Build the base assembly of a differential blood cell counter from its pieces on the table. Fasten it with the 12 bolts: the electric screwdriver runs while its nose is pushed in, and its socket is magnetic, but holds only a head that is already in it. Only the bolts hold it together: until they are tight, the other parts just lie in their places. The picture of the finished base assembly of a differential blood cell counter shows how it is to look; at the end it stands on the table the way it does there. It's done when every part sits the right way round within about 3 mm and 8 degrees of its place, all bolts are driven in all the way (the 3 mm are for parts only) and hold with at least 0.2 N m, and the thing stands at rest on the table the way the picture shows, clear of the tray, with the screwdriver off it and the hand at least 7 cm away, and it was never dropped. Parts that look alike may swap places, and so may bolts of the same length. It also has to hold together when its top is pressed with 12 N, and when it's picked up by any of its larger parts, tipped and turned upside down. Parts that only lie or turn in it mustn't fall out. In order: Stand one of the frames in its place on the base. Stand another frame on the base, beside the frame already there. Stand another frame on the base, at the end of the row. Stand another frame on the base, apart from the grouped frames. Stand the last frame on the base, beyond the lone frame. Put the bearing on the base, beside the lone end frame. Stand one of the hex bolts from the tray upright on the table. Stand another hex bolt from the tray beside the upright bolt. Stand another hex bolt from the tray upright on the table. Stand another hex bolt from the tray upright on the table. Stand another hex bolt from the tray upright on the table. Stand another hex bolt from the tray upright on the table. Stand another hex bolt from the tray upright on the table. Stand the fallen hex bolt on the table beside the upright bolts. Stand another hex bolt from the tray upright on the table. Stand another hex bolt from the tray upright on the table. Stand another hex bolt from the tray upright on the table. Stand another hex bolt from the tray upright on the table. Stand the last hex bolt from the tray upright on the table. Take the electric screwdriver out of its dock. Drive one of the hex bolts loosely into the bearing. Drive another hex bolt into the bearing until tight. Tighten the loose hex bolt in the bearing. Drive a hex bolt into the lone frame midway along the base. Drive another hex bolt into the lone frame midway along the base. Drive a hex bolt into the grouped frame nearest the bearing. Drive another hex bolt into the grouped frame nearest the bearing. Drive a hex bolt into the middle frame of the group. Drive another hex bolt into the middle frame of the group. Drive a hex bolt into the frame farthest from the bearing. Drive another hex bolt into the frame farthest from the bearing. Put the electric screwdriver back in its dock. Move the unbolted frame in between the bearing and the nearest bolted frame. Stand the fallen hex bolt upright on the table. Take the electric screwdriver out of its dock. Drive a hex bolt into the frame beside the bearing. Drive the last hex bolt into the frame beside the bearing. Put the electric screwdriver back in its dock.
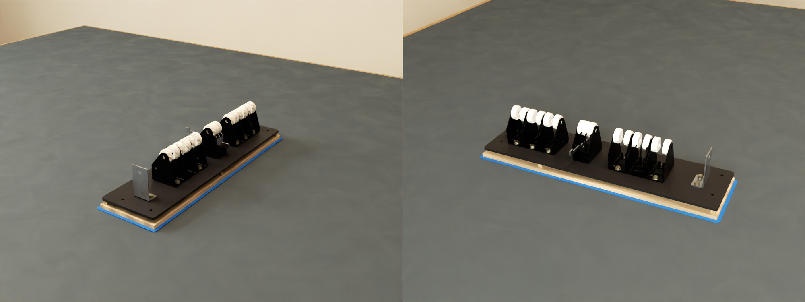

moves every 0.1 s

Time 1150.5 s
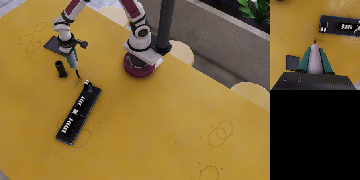C559 R427745438498600501464500407029

R492494504
R490494504
hold
hold
